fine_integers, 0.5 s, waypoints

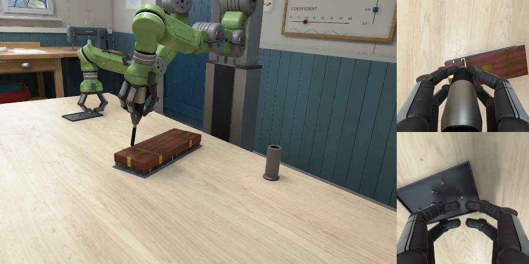R 494 -248 17, 2 12 -99, -98 18 0, 7, tips 18 -12 130, 18 12 130, -18 12 130, -18 -12 130. L 591 306 171, 1 -25 -97, -100 -8 1, 14, tips 19 15 145, 18 -16 145, -18 -12 144, -18 12 144. Base. Camera 1059 1119 423, -62 -71 -32, -76 64 5
49369,-24799,1691,-19557,23377,1162,740,1831,-1169,13007,1842,1172,13022,-1842,1214,13049,-1842,-1208,13045,59095,30599,17085,21685,-19929,2665,1435,1860,1456,14498,1842,-1579,14513,-1842,-1235,14429,-1842,1208,14428,0,0,0

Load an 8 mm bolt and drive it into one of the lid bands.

49364,-24794,1696,-19556,23375,1161,714,1830,-1104,13005,1842,1117,13011,-1842,1247,13046,-1842,-1189,13037,59160,29084,17430,22451,-20636,1420,38,1658,-449,13585,2142,1210,13112,-1542,1158,13138,-1542,-1091,13135,-2,4,-1
